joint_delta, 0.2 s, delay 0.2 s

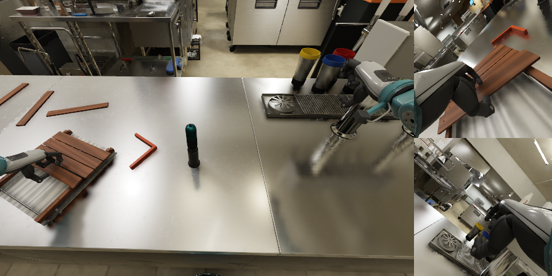R joints 25 54 -4 117 29 -49 32, 589 -380 316, 64 0 -77, 77 0 64, 30, tips 16 16 107, 16 78 108, 6 44 74. L joints 23 52 2 55 90 -61 -65, 488 553 42, 12 -10 -99, -90 40 -15, 20, tips 17 -22 107, 17 -70 108, 6 -45 63. Torso joints 298. Base. Head 0 48. Camera 150 0 592, 67 0 -74, 0 -100 0

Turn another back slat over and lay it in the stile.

Rt500500500i500500500m500500499 L507498497491499499494485t500490495i502511496m500500500 B500500500
